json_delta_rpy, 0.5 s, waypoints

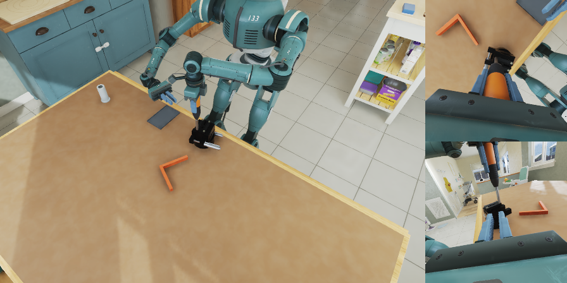R 470 -125 142, 17 99 -2, 99 -17 1, 13. L 511 61 245, 0 0 -100, -94 -35 0, 35. Base. Camera 1122 616 1019, -50 -39 -77, -61 79 0

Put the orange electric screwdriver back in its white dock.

{"right": {"position": {"x": -20.1, "y": -30.6, "z": 5.7}, "rotation": {"roll": -15.5, "pitch": 4.6, "yaw": -1.3}}, "left": {"position": {"x": 8.6, "y": 11.0, "z": 19.8}, "rotation": {"roll": -0.1, "pitch": 0.2, "yaw": 2.7}, "grip": 0.23}, "base": {"forward": 0.0, "left": -0.1, "turn_left": 0.0}}
